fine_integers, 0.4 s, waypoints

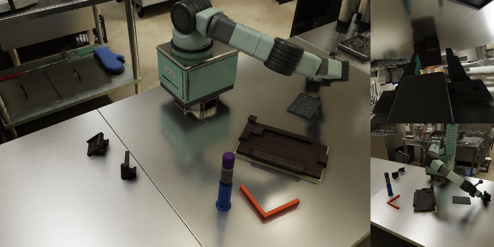R 237 474 56, -63 45 -63, -58 -81 0, 53. Camera 972 -709 882, -63 42 -65, 56 83 0
23686,47400,5641,-24949,7968,11901,5257

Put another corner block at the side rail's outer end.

22169,48517,3304,-24947,7966,11897,4457
